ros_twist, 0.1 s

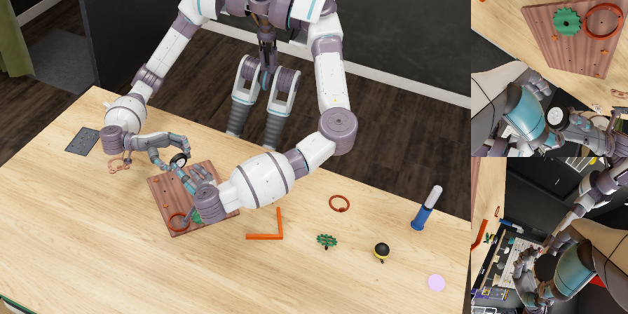R 631 -40 989, 42 91 0, -88 41 26, 58, tips 22 19 153, 30 98 155, 6 96 154. L 654 8 989, -43 -90 1, 66 -30 68, 84, tips 21 -6 153, 30 -110 155, 6 -110 154. Base. Camera 1550 543 2149, -64 -26 -72, -43 90 5

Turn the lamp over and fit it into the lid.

right_twist: {linear: {x: 0.000, y: 0.000, z: 0.000}, angular: {x: 0.00, y: 0.00, z: 0.00}}
right_gripper: {position: 0.043}
right_thumb: {thumb_x: 0.000, thumb_y: 0.000, thumb_z: 0.000}
right_index: {index_x: 0.000, index_y: 0.000, index_z: 0.000}
right_middle: {middle_x: 0.000, middle_y: 0.000, middle_z: 0.000}
left_twist: {linear: {x: -0.039, y: -0.069, z: 0.007}, angular: {x: 0.02, y: -0.04, z: -0.06}}
left_gripper: {position: 0.084}
left_thumb: {thumb_x: 0.000, thumb_y: 0.000, thumb_z: 0.000}
left_index: {index_x: 0.000, index_y: 0.000, index_z: 0.000}
left_middle: {middle_x: 0.000, middle_y: 0.000, middle_z: 0.000}
cmd_vel: {linear: {x: 0.000, y: 0.000}, angular: {z: 0.00}}
